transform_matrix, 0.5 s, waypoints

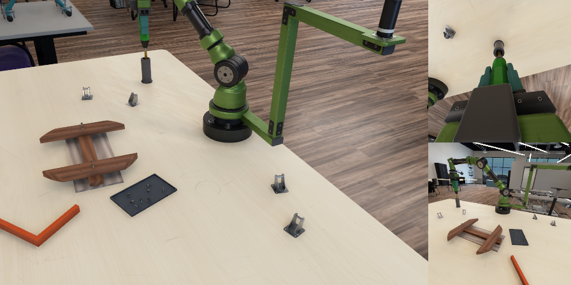R 108 -500 221, 0 0 -100, -16 -99 0, 34. Camera 602 977 674, -42 -74 -54, -88 47 3
matrix: 0.987 -0.158 0.001 0.108 -0.158 -0.987 0.001 -0.500 0.001 -0.001 -1.000 0.221; gripper: 0.034

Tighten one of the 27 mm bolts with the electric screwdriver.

matrix: 0.988 -0.157 0.000 0.127 -0.157 -0.988 0.001 -0.488 0.000 -0.001 -1.000 0.277; gripper: 0.001
